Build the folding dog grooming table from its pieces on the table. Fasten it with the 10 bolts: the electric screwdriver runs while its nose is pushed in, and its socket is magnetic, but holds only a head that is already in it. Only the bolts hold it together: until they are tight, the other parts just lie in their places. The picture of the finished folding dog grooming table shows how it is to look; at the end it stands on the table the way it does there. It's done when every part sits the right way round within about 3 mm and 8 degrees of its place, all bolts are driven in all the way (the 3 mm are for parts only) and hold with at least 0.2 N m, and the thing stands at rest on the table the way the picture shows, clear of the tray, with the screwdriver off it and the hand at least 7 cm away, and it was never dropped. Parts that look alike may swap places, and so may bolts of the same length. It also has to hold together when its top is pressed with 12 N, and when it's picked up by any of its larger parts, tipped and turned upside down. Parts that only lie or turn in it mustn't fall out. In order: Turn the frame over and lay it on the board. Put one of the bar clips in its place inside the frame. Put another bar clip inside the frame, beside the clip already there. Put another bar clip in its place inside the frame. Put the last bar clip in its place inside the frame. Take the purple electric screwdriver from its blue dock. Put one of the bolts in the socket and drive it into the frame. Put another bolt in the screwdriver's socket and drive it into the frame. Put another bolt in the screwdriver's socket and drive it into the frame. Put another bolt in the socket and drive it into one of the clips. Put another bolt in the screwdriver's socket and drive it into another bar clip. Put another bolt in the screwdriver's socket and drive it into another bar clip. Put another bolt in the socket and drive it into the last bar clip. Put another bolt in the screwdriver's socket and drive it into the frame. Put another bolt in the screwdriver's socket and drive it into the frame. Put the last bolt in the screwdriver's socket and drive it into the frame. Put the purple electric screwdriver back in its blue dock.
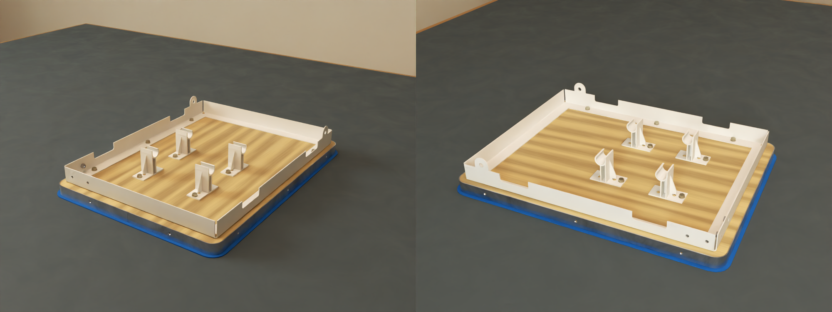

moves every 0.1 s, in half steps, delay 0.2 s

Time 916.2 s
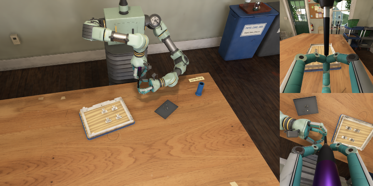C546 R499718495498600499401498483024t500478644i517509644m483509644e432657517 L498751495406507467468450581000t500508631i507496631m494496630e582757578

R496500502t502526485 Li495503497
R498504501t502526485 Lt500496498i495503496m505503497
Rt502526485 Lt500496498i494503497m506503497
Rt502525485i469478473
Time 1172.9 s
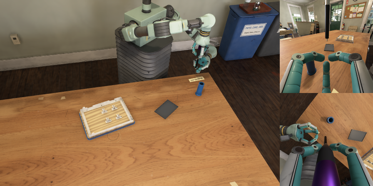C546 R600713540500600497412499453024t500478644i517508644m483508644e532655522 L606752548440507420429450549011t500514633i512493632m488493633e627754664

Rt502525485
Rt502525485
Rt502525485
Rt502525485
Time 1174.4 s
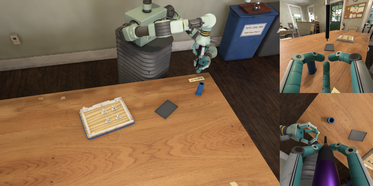C546 R600713540500600497412498453024t500478644i517508644m483508644e532655522 L607752549440507420429450549011t500514633i512493632m488493633e627754664

R436506463501522497500t502525485 L539484555537500471500
R414508448501532497500t502525485 L556480574550500460500
R396510438501538497500t502525485 L565478589561502454500
R387512432500542500500t502525485 L573476597565500450500
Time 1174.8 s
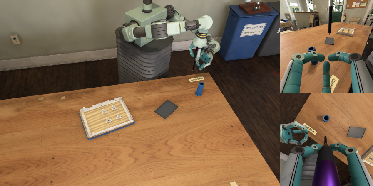C546 R593714536500600497408499462024t500478644i517508644m483508644e527655518 L613752556442527423423452541012t500514633i512493632m488493633e633745669

R384514431500542500500t502525485 L575474600569500448500
R387514432501544502500t502525485 L576476602569500448500
R388514434500544500500t502525485 L576478602571500447500
R388514434503544501500t502525485 L576480602571500447500
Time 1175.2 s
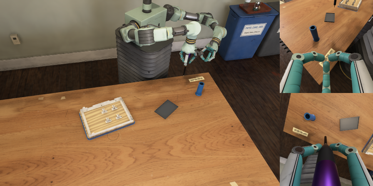C546 R574717524500600498401500486024t500478644i517508644m483508644e509657506 L625749573456568442410464524012t500514633i512493632m488493633e641721676

R387516432502542499500t502525485m523486484 L573480601569500448500
R386514430500542500500t502525485 L566480591562500453500
R388510429500542500500t502525485 L555482576554500459500
R386508430501544502500t502525485 L539488553539502470500
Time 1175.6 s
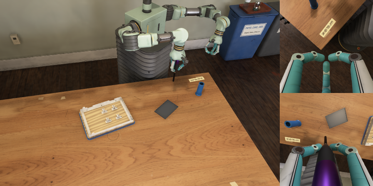C546 R555721511500600499401500512024t500478644i517508644m483508644e488661499 L640747592482595476402485513012t500514633i512493632m488493633e644704676

R386510430501544502500t502525485m523487484 L526492534526502480500
R384510431500544500500t502525485 L512496517515502489500
R385510432500542500500t502525485
R386508434500542500500t502525485 L499498503
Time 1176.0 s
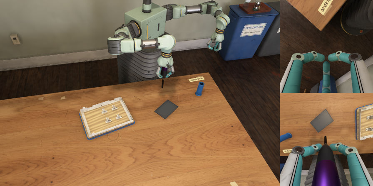C546 R536723498499600499407500538024t500478644i517508644m483508644e468666497 L647745602499600498401499511012t500514633i512493632m488493633e644694673

R387510436499542503500t502525485
R389510437499544503500t502525486
R390512435499544503500t502525486
R391512432500544500500t502525485
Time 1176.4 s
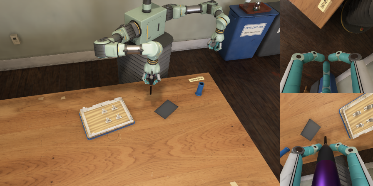C546 R516726486499600500420500560023t500478644i517508644m483508644e449673498 L648745602500600500401500512012t500514633i512493632m488493633e644693672

R391512430500542500500t502525485
R391510430499542503500t502525486
R390506428499542503500t502525486
R390508428499544503500t502525486
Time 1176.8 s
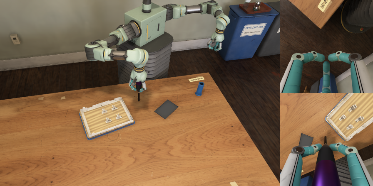C546 R497729474500600500438500579023t500478644i517508644m483508644e435680502 L648745602500600500401500512012t500514633i512493632m488493633e644693672

R388510429499544503500t502525485
R389514431499544503500t502525486
R390514433499542503500t502525486
R388512434499542503500t502525486
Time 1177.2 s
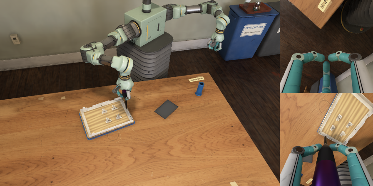C546 R478731461499600501461499592023t500478644i517508644m483508644e427687506 L647745602500600500401500512012t500514633i512493632m488493633e644693672

R387508432499542503500t502525486
R387508432499544503500t502525486
R390508433499544503500t502525486
R392512434497542503500t502525486
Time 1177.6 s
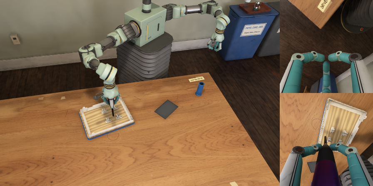C546 R459735449499600502486498599023t500478645i517508644m483508644e424690507 L647745602500600500401500512012t500514633i512493632m488493633e644693672

R398516436497540503500t502525486
R415528446497532503500t502525486
R436540458496524502500t502525486
R464546477496514502500t502525486
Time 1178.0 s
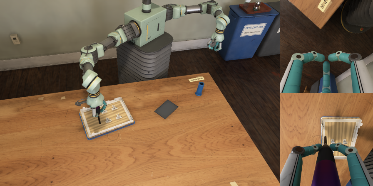C546 R440739437499600503512498599023t500478645i517508644m483508644e428689505 L647745602500600500401500512012t500514633i512493632m488493633e644693672

R485544491t502525486
R497530499t502525486
R502518504t502525486
Rt502525486
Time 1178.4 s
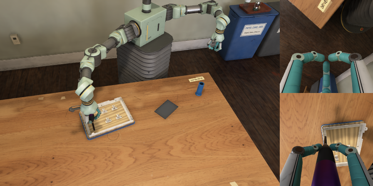C546 R433747432498600502520498598023t500478645i517508644m483508644e432690502 L647745602500600500401500512012t500514633i512493632m488493633e644693672

R502498504t502525486
R501496502t502525486m523487485
Rt502525486
Rt502525486
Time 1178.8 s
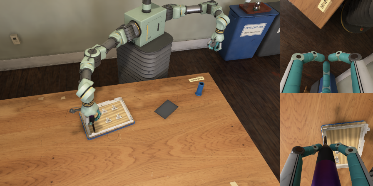C546 R433750432498600502520499598023t500478645i517508644m483508644e432692502 L647745602500600500401500512012t500514633i512493632m488493633e644693672

Rt502525485
Rt502525486
Rt502525486
Rt502525486
Rt502525486
Rt502525486
Rt502525486
Rt502525486
Rt502525486
Rt502525486
Rt502525486
Rt502525486
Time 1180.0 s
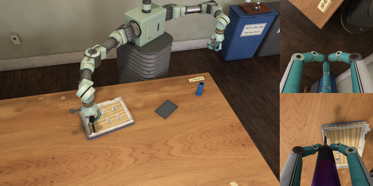C546 R433750432498600501520499598023t500478645i517508644m483508644e432692502 L647745602500600500401500512012t500514633i512493632m488493633e644693672

Rt502525486
Rt502525486
Rt502525486
Rt502525485
Rt502525485
Rt502525486
Rt502525486
Rt502525485
Rt502525485
Rt502525485
Rt502525485
Rt502525485
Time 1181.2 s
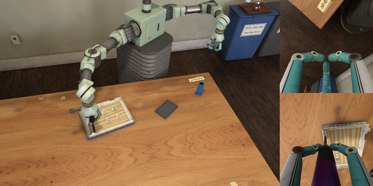C546 R433750432498600501520499598023t500478644i517508644m483508644e432692502 L647745602500600500401500512012t500514633i512493632m488493633e644693672

Rt502525485
Rt502525485
Rt502525485
Rt502525485
Rt502525485
Rt502525485
Rt502525485
Rt502525485
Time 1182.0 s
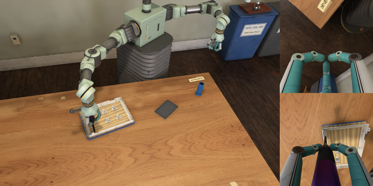C546 R433750432498600501520499598023t500478644i517508644m483508644e432692502 L647745602500600500401500512012t500514633i512493632m488493633e644693672

Rt502525485
Rt502525485
Rt502525485
Rt502525485
Rt502525485
Rt502525485
Rt502525485
Rt502525485i469478471
Rt502525485
Rt502525485
Rt502526485
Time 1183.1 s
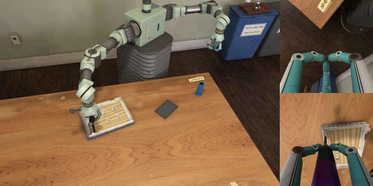C546 R433750432498600501520499598023t500478644i517508644m483508644e432692502 L647745602500600500401500512012t500514633i512493632m488493633e644693672

Rt502526485
Rt502525485
Rt502525485
Rt502525485
Rt502526485
Rt502526485
Rt502525485
Rt502525485
Rt502526485
Rt502526485
Rt502526485
Rt502525485
Rt502525485
Rt502526485
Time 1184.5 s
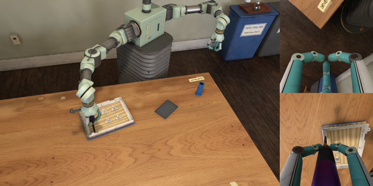C546 R433750432498600501520499598023t500478645i517508644m483508644e432692502 L647745602500600500401500512012t500514633i512493632m488493633e644693672

Rt502526485
Rt502526485
Rt502526485
Rt502526485
Rt502526485
Rt502526485
Rt502526485
Rt502526485
Rt502526485
Rt502526485
Rt502526485
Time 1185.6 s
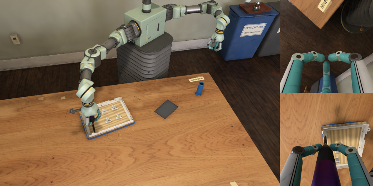C546 R433750432498600501520499598023t500478645i517508644m483508644e432692502 L647745602500600500401500512012t500514633i512493632m488493633e644693672

Rt502526485
Rt502526485
Rt502526485
Rt502526485
Rt502526485
Rt502526485
Rt502526485
Rt502526485
Rt502526485
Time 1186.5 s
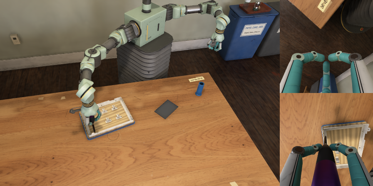C546 R433750432498600501520499598023t500478645i517508644m483508644e432692502 L647745602500600500401500512012t500514633i512493632m488493633e644693672

Rt502526485
Rt502526485
Rt502526485
Rt502526485
Rt502526485
Rt502526485
Rt502526485
Rt502526485
Rt502526485
Rt502526485
Rt502526485
Rt502526485
Rt502526485
Rt502526485
Rt502526485
Rt502526485
R501494506t502526485
R502496505t502526485
R503500507t502526485
R503504507t502526485
R502508505t502526485
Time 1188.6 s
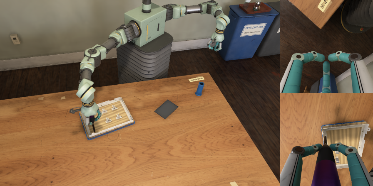C546 R433750432498600501520499598023t500478645i517508644m483508644e432692502 L647745602500600500401500512012t500514633i512493632m488493633e644693672

R502512504t502526485
R501514502t502526485
R501516502t502526485
R502512504t502526485
